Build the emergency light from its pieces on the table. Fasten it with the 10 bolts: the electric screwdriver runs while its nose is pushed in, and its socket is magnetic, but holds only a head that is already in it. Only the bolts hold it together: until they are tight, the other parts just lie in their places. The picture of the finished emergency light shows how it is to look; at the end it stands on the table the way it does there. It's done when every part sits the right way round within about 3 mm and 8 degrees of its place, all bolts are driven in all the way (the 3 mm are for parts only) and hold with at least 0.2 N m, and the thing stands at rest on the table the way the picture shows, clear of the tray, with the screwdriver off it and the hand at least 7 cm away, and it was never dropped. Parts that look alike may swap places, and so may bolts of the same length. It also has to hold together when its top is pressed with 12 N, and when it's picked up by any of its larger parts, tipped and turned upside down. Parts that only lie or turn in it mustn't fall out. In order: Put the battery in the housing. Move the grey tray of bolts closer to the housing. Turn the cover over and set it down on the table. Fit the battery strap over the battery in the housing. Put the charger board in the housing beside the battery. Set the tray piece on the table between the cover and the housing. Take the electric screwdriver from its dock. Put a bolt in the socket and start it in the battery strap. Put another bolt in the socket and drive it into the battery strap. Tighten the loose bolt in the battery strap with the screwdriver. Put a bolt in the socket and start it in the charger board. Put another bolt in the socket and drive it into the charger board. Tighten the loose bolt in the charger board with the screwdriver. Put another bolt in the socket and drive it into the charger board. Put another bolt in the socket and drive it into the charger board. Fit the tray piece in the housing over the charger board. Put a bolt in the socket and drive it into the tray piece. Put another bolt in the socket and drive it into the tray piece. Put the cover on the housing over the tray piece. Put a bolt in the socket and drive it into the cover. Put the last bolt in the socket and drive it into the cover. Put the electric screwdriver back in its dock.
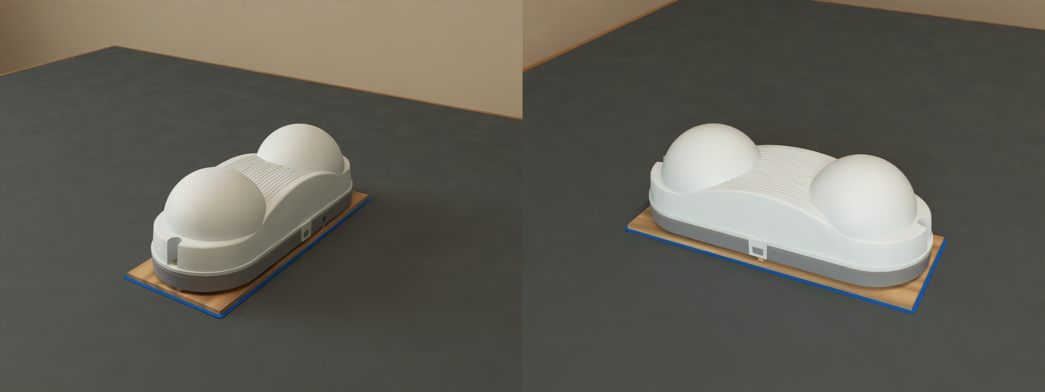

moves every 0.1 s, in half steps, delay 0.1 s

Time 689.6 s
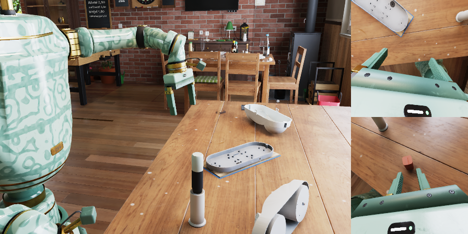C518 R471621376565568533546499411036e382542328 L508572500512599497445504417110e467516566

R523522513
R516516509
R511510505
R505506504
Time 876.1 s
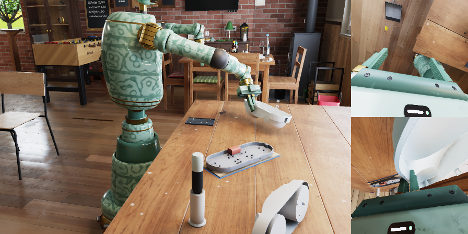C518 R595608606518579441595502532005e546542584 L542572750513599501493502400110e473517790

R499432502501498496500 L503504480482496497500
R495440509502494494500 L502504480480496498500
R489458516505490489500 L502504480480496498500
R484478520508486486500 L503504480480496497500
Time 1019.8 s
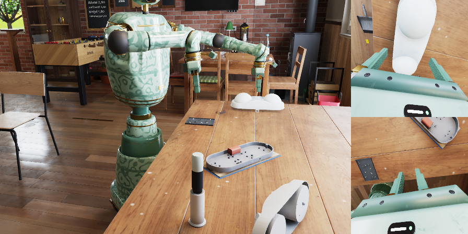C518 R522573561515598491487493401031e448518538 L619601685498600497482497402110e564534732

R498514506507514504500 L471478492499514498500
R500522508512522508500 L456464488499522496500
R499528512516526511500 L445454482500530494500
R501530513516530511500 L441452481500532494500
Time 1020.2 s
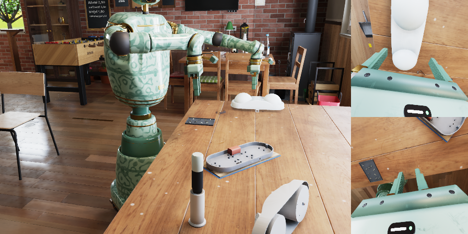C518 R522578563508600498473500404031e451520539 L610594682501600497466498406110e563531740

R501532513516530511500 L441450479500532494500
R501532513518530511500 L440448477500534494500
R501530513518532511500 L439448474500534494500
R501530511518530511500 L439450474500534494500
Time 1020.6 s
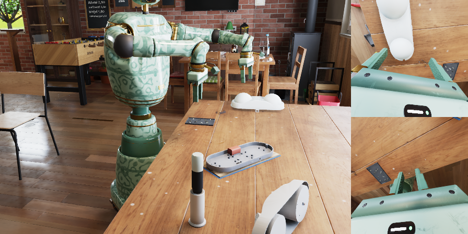C518 R522585566501600509451508413031e454522540 L597584677506600496444500417110e562527745

R503530513518530509500 L440450477500532494500
R503528513516530509500 L444452478500530494500
R501528513518530511500 L451460482499526496500
R501530513518530511500 L464470488501520498500
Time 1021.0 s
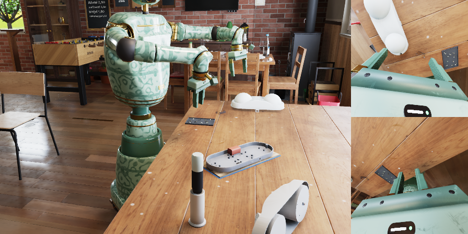C518 R523590568497598521434513426031e455525541 L586575672510599494429503430110e561524746

R503532513518532511500 L479482492501512498500
R504530514518530511500 L491492495
R504528514518530511540
R503528513516530511540
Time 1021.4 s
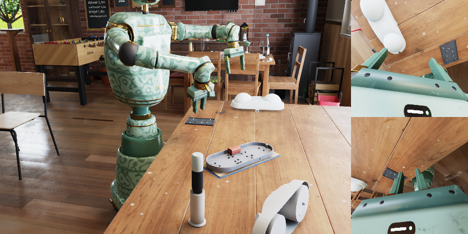C518 R524598571494593536416515448031e457530542 L583572671511599493424504435110e562522746

R501530511516532511540
R503530511518532509540
R505528512518530509540
R505530512518530511540
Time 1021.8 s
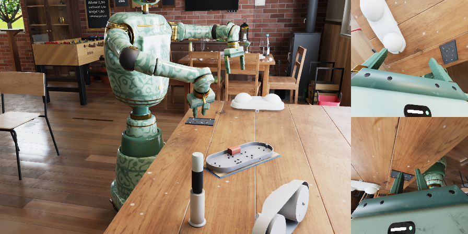C518 R524604574497588548406514468031e457534543 L583572671511599493424504435110e562522746

R506530510516530511538
R504528509516530511500
R504528509518532511500
R505528512518532511500
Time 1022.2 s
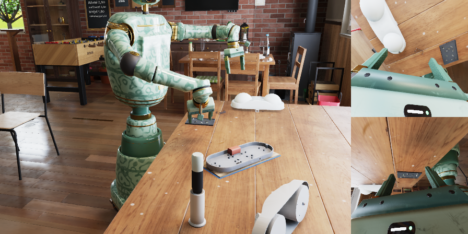C518 R526610576501581559401508491080e457539544 L583572671511599493424504435110e562522746

R505528512516530511500
R507526510516528509500
R506522508514524508500
R503518505509518505500e492524506
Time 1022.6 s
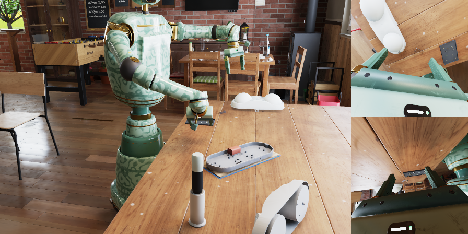C518 R527617578510573568401499515080e456546546 L583572671511599493424504435110e562522746

R501510502505510504500
hold
R499498502
hold
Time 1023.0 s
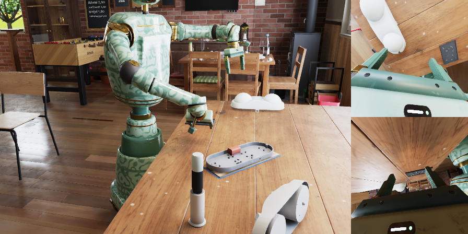C518 R528618579512571569402497520080e456548547 L583572671511599493424504435110e562522746

hold
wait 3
B500500504
B500499512
B500498523
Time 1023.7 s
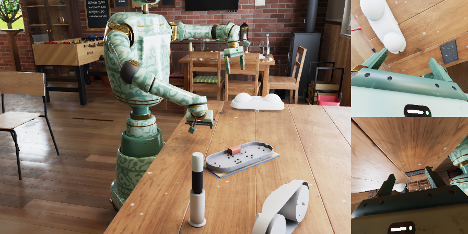C518 R528618579511571569402497519080e456548547 L583572672511599494424504435110e561522747

B500497534
B500496545
B500495555
B499495562
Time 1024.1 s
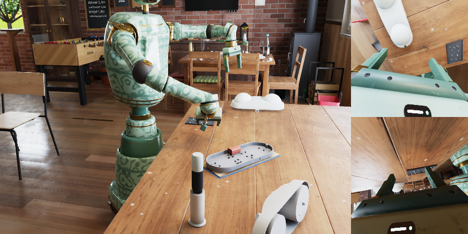C518 R538618588503571570400497508080e468548547 L582572686512599495432504427110e553522757

B499495569
B500494574
B500493578
B500493578
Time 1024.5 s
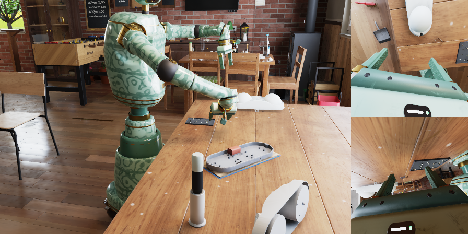C518 R553618608488571569401497487080e492548553 L575572713513599497449504414110e533522775

B500493580
B500494578
B500494575
B500494570
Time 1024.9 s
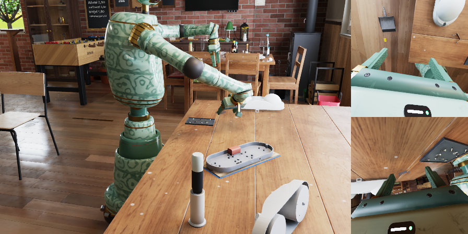C518 R564618632472571564407497464080e518548564 L561572739513599500471504405110e506522790

B500495563
B499496554
B499496545
B500497535
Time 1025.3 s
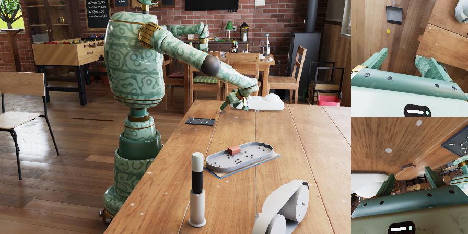C518 R569618654461571558416497447080e539548581 L545572759513599503490504401110e478522799

B500498525
B500499513
hold
hold
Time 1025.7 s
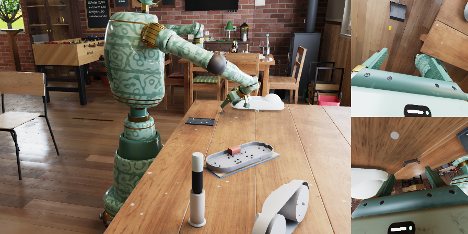C518 R570618660458571556418497442080e543548585 L541572763512599503494504400110e472522800

hold
hold
hold
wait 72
R498500501500500500478
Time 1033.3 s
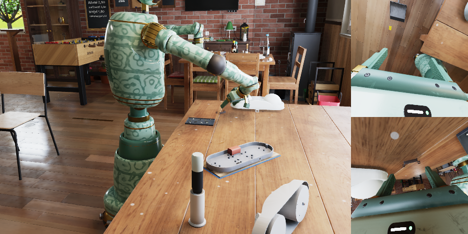C518 R570618660458571556418497443080e543548585 L541572763512599503494504400110e472522800

R493506504
R487516509501502498500
R481526515499502498500
R476532518499502498500
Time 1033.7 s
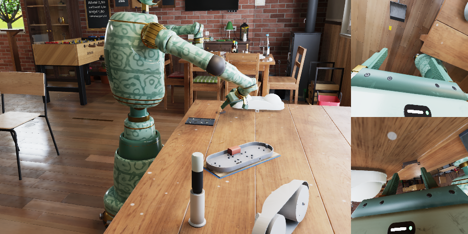C518 R568620661459572556418497443058e543549585 L541572763512599503494504400110e472522800

R475532522499502498500
R480530521
R486522519
R492514514
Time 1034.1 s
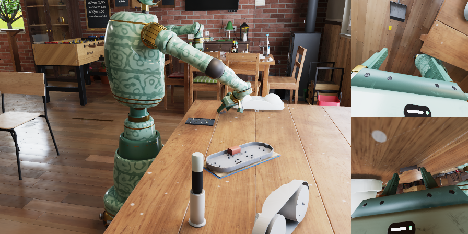C518 R563628666460573556417498444058e542553588 L541572763512599503494504400110e472522800

R495508509
R497504503
hold
hold
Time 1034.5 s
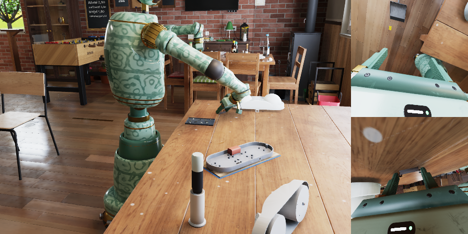C518 R563629667460573556417498444058e542554589 L541572763512599503494504400110e472522800

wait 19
R498500499501500498484
hold
hold
hold
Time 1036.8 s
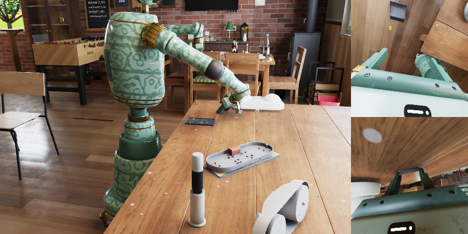C518 R563629667461573556417498444048e542554588 L541572763512599503494504400110e472522800

R500498500500500500492
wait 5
R498498499
R498490499
R498480499
R498472499
R500470500
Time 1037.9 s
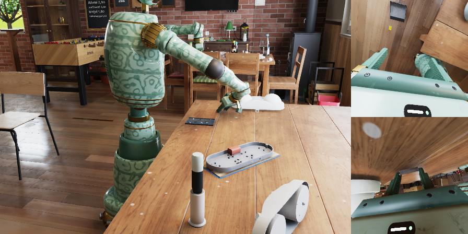C518 R562627667461573556417498444047e542553587 L541572763512599503494504400110e472522800

R500482500
hold
hold
hold
hold
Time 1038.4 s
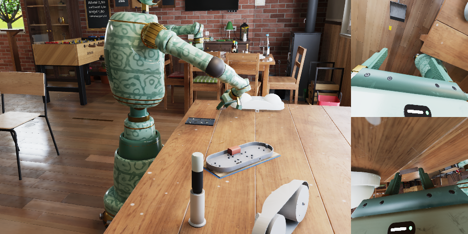C518 R562623667461573556417498444047e542551586 L541572763512599503494504400110e472522800

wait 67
R501496498501496496500
R502496494504492493500
R505496491508486488500
R505496489511480484500
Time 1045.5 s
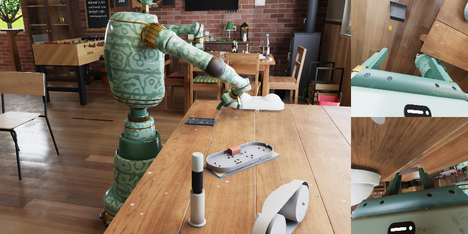C518 R563623666461573556420503441047e542551586 L541572763512599503494504400110e472522800

R508494488514476481500
R508494488514476481500
R506494487514476479500
R506494487514476479500
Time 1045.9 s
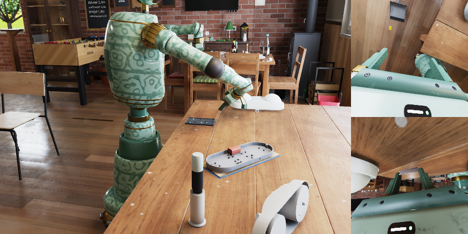C518 R565622663462573556435522428047e541552584 L541572763512599503494504400110e472522800

R506494487514474479500
R508496488514474479500
R506496485514474479500
R508494486514476479500
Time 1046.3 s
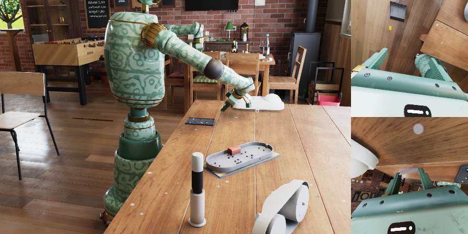C518 R566621661462573557452537421047e540552583 L541572763512599503494504400110e472522800

R508494488514476479500
R508494488514476479500
R508496488514474479500
R510494488514474479500
